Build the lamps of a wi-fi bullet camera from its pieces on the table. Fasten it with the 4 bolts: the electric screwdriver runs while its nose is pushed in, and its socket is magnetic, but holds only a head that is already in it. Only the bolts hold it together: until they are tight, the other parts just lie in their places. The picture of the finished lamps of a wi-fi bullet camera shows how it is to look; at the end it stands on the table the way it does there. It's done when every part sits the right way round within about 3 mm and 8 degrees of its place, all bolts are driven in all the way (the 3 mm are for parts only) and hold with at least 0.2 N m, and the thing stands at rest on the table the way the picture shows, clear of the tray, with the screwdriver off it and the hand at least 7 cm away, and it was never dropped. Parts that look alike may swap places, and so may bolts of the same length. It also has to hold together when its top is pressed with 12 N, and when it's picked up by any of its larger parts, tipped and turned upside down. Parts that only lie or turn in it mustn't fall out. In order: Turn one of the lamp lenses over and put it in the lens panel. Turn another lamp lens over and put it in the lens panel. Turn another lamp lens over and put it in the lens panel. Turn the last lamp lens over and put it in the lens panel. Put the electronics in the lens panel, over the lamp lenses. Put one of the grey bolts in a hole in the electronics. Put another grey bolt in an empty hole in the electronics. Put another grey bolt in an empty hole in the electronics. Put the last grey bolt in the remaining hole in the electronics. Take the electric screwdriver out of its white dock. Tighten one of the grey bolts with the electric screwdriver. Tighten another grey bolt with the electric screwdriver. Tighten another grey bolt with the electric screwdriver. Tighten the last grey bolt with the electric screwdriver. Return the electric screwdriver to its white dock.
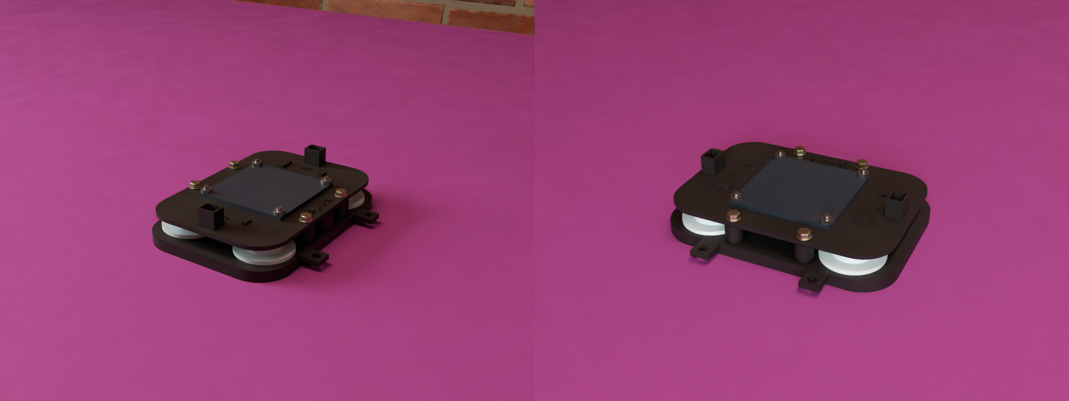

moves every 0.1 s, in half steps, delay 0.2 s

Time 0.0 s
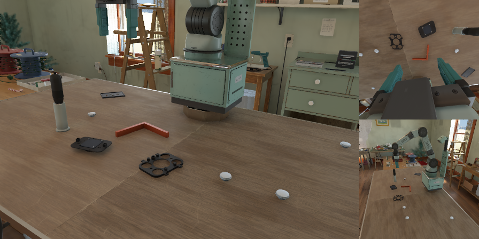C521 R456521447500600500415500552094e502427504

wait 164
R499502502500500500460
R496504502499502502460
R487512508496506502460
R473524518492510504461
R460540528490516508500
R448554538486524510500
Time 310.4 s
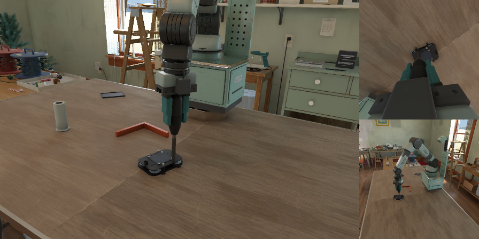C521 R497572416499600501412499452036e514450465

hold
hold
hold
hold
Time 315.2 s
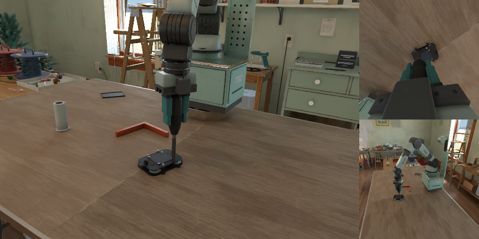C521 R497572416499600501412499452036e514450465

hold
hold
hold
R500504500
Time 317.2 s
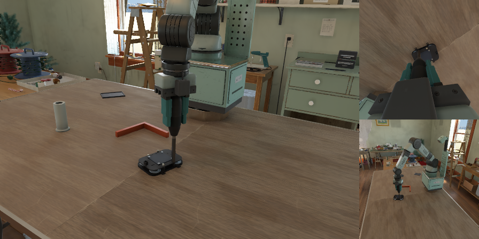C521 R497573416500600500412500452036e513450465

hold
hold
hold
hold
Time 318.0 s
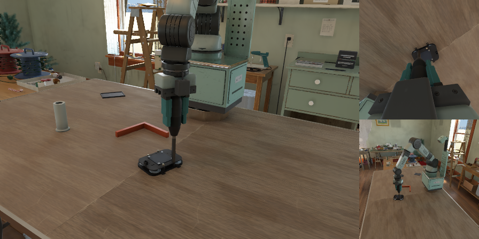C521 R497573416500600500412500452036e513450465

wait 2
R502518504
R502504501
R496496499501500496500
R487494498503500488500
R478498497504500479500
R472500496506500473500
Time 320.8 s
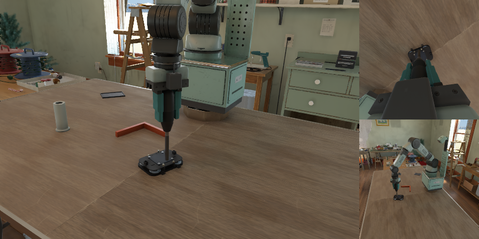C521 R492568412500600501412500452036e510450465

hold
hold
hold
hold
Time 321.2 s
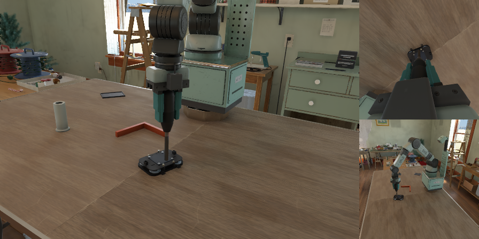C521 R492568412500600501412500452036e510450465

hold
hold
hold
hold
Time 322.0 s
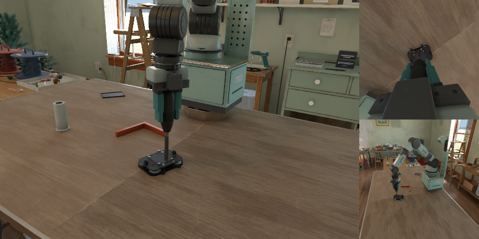C521 R492568412500600501412500452036e510450465

hold
hold
R497500498
R491502496
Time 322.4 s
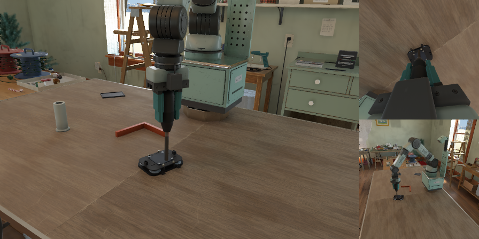C521 R492568412500600501412500452036e510450465

R487504494
R490506493
R496506495
R498506499
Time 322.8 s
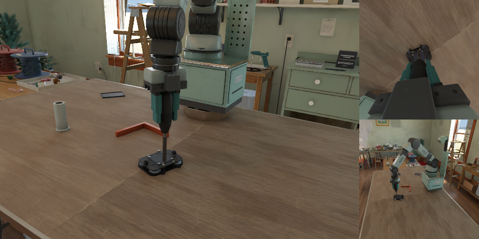C521 R491569411500600501412500452036e508452464

R500506500
R500506500
R500506500
R500508500
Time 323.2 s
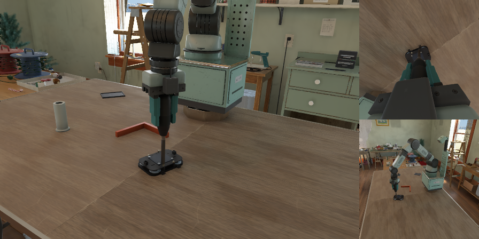C521 R490570410500600501412500452036e508452463

R500508500
R500510500
hold
R497510501
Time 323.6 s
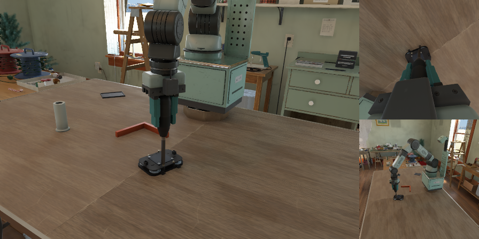C521 R490571410500600501412500452036e508453463

R496510502
R498510503
R498512503
R499512504
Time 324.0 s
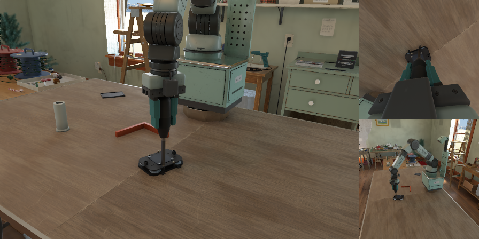C521 R490571410500600500412500452036e507453463

R499512504
hold
hold
hold
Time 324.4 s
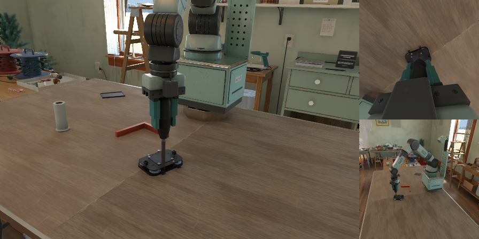C521 R490572410500600500412500452036e507453463

hold
R499514504
R498522506
R498526506
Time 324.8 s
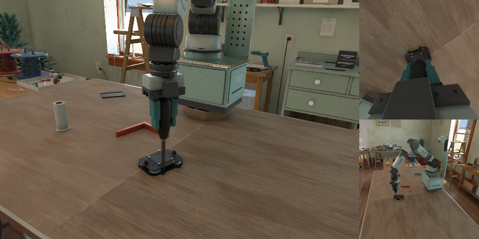C521 R490572410500600500412500452036e507453463

R500528507
hold
hold
hold
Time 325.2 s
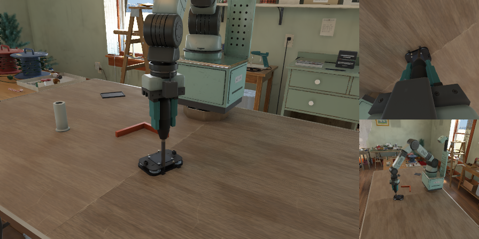C521 R490572410500600500412500452036e507454463

hold
hold
hold
hold
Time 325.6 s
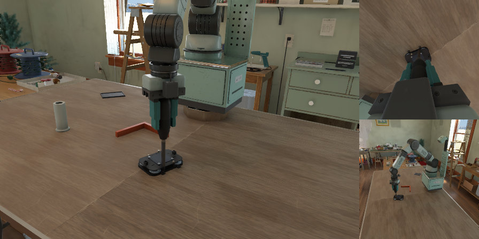C521 R490572410500600500412500452036e507454463

hold
hold
hold
R498524506
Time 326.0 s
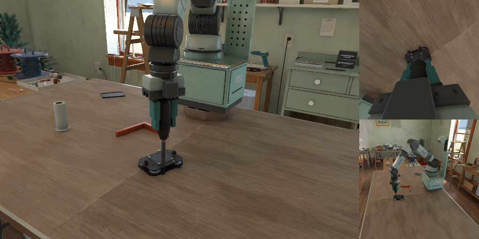C521 R490573410500600500412500452035e508454463

hold
hold
hold
R498520506
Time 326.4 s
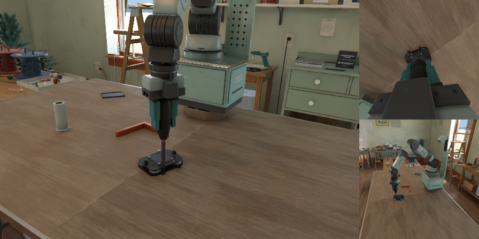C521 R490573410500600500412500452036e507454463

R499510502
R497502501501500498500
R490496501501500491500
R482496502497500483500
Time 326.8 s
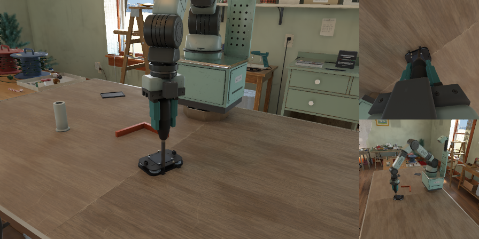C521 R490572410501600500412501452036e507454463

R472502506497500476500
R467504507496500471500
R462506506495502468500
R466506504496500471500
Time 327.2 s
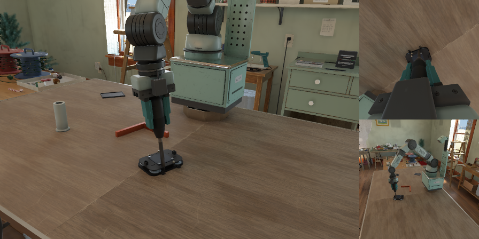C521 R485572411518598498414515451036e492456466

R471506504495500475500
R478504504495500482500e460522509
R486498503498500489500
R496490502501500498500
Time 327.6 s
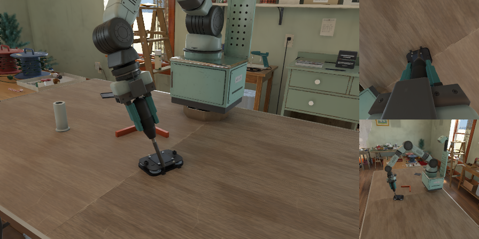C521 R479573412537593494418529451036e478461470

R501484506502500504500
R504484515503500509500
R509484526504502519500
R516482534504502527500
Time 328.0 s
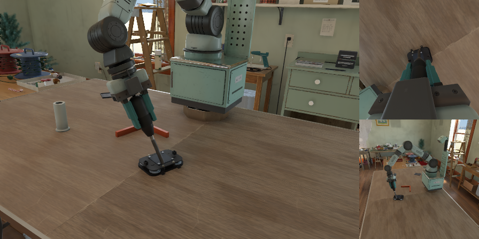C521 R479571414534594495417527452036e480459471

R518482541506500531500
R519486544506500531500
R518490541506500531500
R519494537506498528500
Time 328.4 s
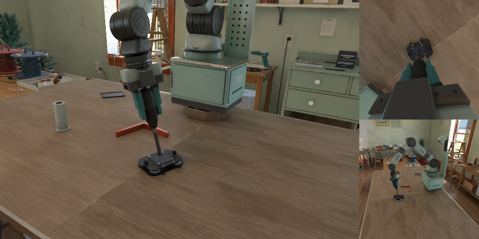C521 R483568423513599498412511453035e493449472

R515498524504498519500
R510500514502498511500
R504498505501500506500
hold
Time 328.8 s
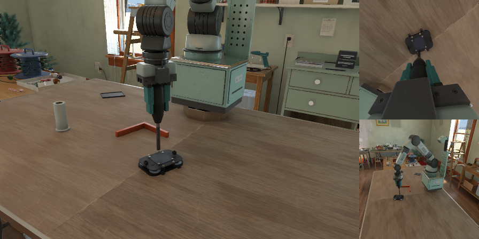C521 R486568427501600501412501452036e504444472

R500498500
hold
hold
hold
hold
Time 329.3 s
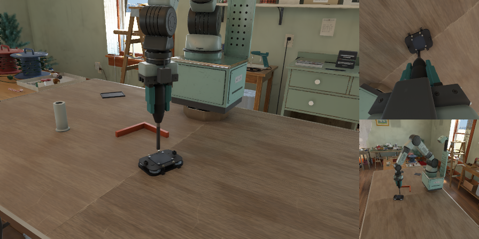C521 R486568427500600501412500452036e505444472

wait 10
R501500503
R501502510
R501504513
R499506512
R499506509
R501506506
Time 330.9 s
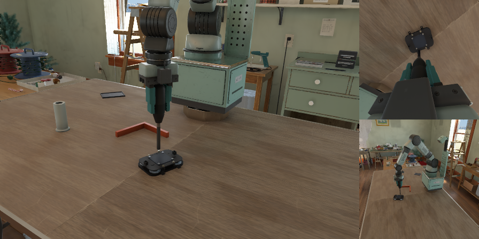C521 R486569429500600501412500452036e505444473

R501506503
R500506500
R500506500
R500508500500500500500
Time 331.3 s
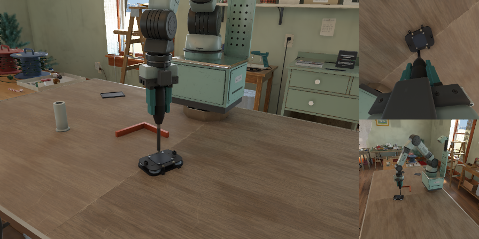C521 R486570430500600501412500452036e504444472

R500508500
R499508502
R499508502
R499508502
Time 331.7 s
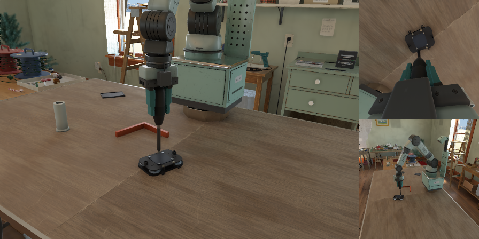C521 R486571430501600500412501452036e504445472

R499510502
R499510502
R501510503
R501512503
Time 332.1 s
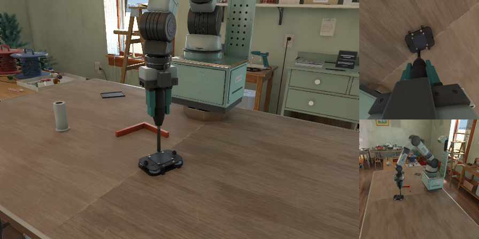C521 R486571430500600500412500452036e504445472

R501512503
hold
hold
R501510503
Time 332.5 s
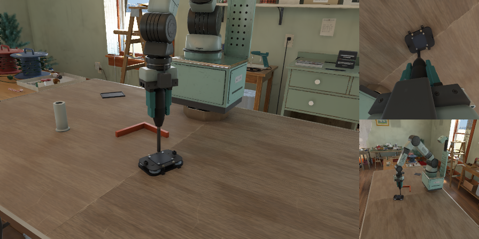C521 R486572430500600500412500452036e504445471

hold
R501512503
R501518506
R502526508
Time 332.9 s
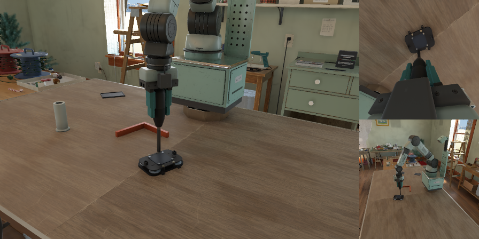C521 R486572430500600500412500452036e504446471

hold
hold
hold
hold
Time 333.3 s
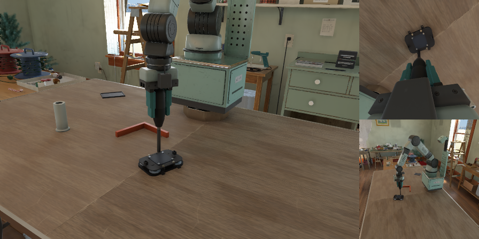C521 R486572430500600499412500452036e504445472

hold
hold
hold
hold
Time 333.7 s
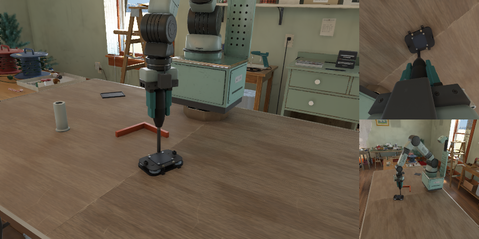C521 R486572430500600499412500452036e503445471

hold
hold
hold
hold
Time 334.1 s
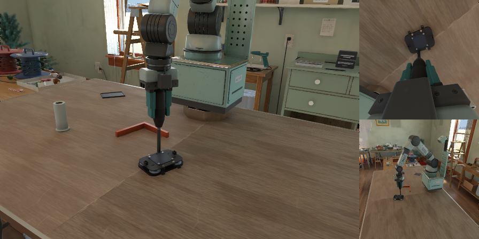C521 R486573430500600499412500452036e503446471

hold
hold
hold
hold
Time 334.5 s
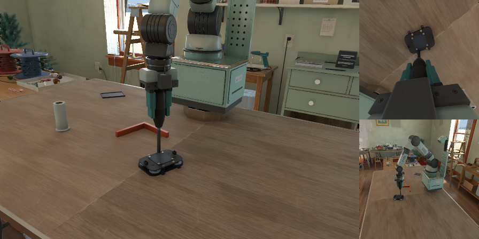C521 R486573430500600499413499451036e504446471

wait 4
R501520506
R501510503
R501500498504500501500
R504496493509500504500
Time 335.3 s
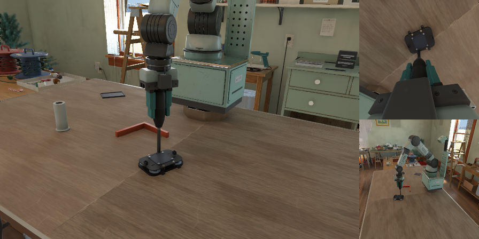C521 R486573430500600499412500452036e503446471

R511498488515500510500
R518502481521500516500
R521504476523500520500
R523506472526500522500
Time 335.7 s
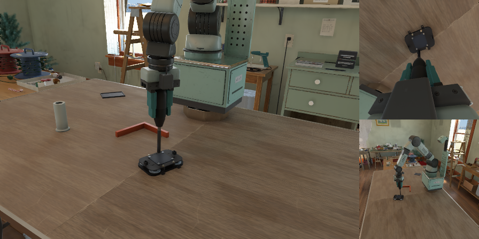C521 R487572428495600507412499452036e511448467

R522506474524500521500
R519506479518500517500
R514504483514500512500
R509498487508500506500
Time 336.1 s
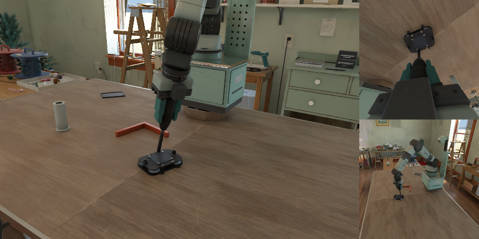C521 R492573422480594526413494452036e524457458

R504492493503500502500
R502484497
R501482498
R500486500
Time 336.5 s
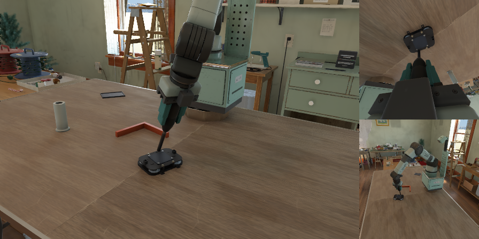C521 R493572420475592531413493451036e526460456

hold
hold
hold
hold
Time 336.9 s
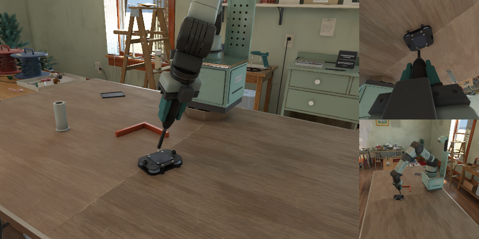C521 R493570420475592531413493451036e526459457

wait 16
R500494500
R496488502
R489474505
R481460511498500499500
R465442520497500498500e485456533
R447432529495500497500
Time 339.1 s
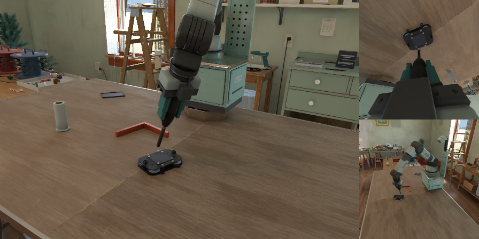C521 R491566422476592530413493451036e525455460

R432428537494500494500
R425432541494500494500
R425444541494500494500
R425458541493500496500
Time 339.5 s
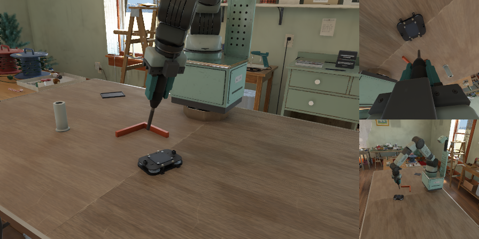C521 R478552429479594526413494451036e518444470

R421474543493502496500
R424488543493502496500
R425494544493500496500
R424496546493500496500
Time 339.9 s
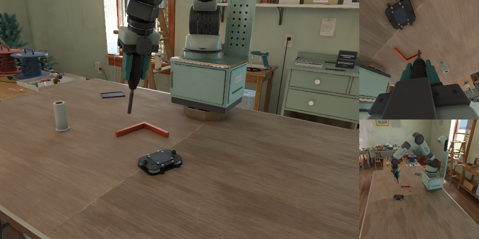C521 R464546437482596522412495452036e509439477

R422498544494500494500
R421498543492500494500e456500519
R421498543492500494500
R424498543493500496500
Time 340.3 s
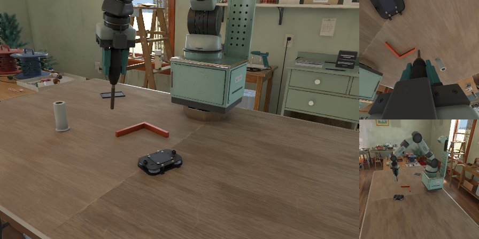C521 R446546447487598517412497452036e500438482

R422500544493500496500
R422500544493500496500
R422496544493500496500
R421494546494500494500
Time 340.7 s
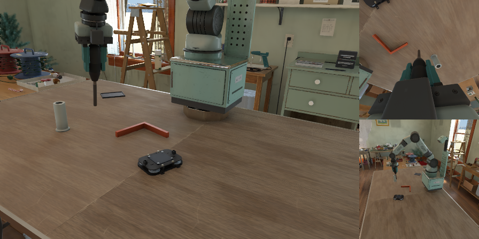C521 R432546456490599512412497452036e489439487

R421494546493500493500
R422496544492500494500
R421494543493500496500
R424496543493500496500
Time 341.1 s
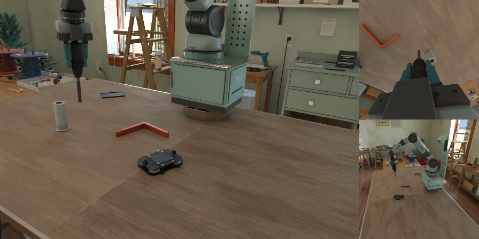C521 R416545465495600507412499453036e478442493

R430498540493500496500
R440502532493500496500
R454506522
R471508514498500499500
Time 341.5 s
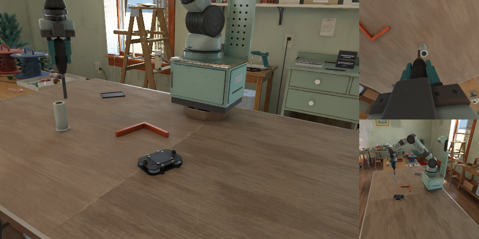C521 R399545474499600502412500452036e467448498

R486510507
R495508504
hold
hold
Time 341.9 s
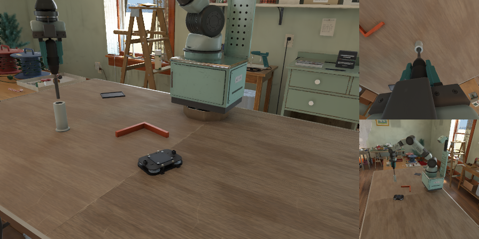C521 R395547476500600501412500452036e464450499

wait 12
R500500500
R500504500
R500512500
R501526503
